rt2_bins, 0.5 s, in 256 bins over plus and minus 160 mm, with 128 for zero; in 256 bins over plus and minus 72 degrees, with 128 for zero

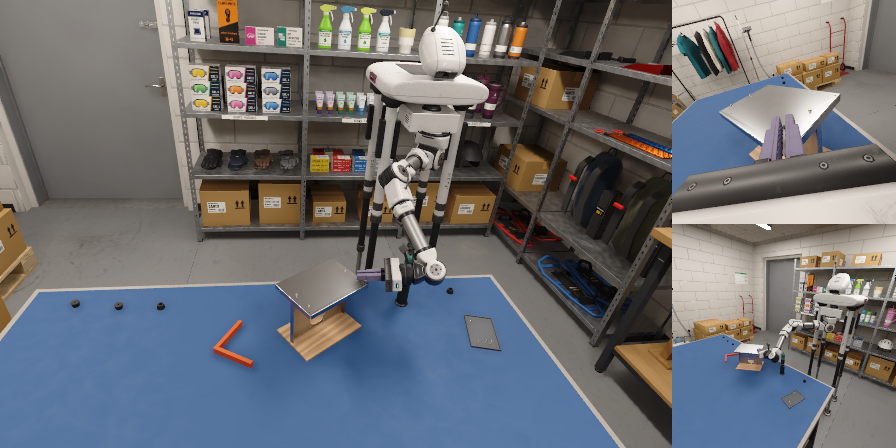R 798 -364 973, -17 -97 -15, -99 17 0, 6. Base. Camera 1730 -591 1700, -86 13 -50, 11 99 7

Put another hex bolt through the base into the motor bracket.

0 128 128 125 128 128 128 255 128 128 128
